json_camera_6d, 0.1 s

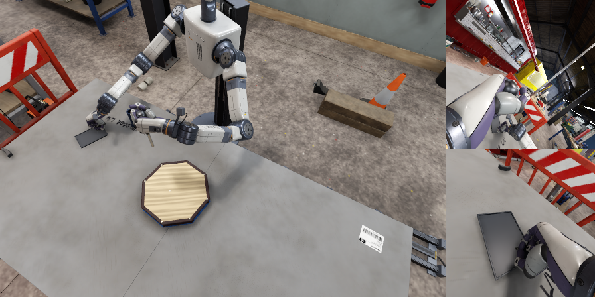R -704 -106 1275, -8 70 71, -99 -15 4, 0, tips 18 39 106, 19 52 108, 6 43 72, -10 40 63, -21 39 57. L -330 -156 841, -63 -70 34, 75 -44 50, 0, tips 36 -63 103, 20 -36 70, 5 -34 71, -9 -30 66, -21 -29 65. Base. Camera 1048, 5 -54 -84
{"right": {"position": [-0.704, -0.106, 1.275], "rotation": [-0.134, 0.699, -0.702, -0.988, -0.148, 0.041], "gripper": 0.000, "thumb": [0.018, 0.039, 0.106], "index": [0.019, 0.052, 0.108], "middle": [0.006, 0.043, 0.072], "ring": [-0.010, 0.040, 0.063], "little": [-0.021, 0.039, 0.057]}, "left": {"position": [-0.330, -0.156, 0.841], "rotation": [0.197, -0.568, -0.799, 0.751, -0.436, 0.495], "gripper": 0.000, "thumb": [0.036, -0.063, 0.103], "index": [0.020, -0.036, 0.070], "middle": [0.005, -0.034, 0.071], "ring": [-0.009, -0.030, 0.066], "little": [-0.021, -0.029, 0.065]}, "base": [0.000, 0.000, 0.000]}

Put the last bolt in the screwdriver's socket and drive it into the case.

{"right": {"position": [-0.704, -0.107, 1.273], "rotation": [-0.133, 0.699, -0.702, -0.988, -0.148, 0.041], "gripper": 0.000, "thumb": [0.018, 0.043, 0.104], "index": [0.020, 0.046, 0.104], "middle": [0.006, 0.043, 0.069], "ring": [-0.010, 0.040, 0.060], "little": [-0.020, 0.040, 0.055]}, "left": {"position": [-0.330, -0.157, 0.840], "rotation": [0.193, -0.573, -0.797, 0.752, -0.435, 0.495], "gripper": 0.000, "thumb": [0.034, -0.066, 0.101], "index": [0.021, -0.045, 0.058], "middle": [0.005, -0.044, 0.056], "ring": [-0.010, -0.041, 0.055], "little": [-0.022, -0.041, 0.047]}, "base": [0.000, 0.000, 0.000]}
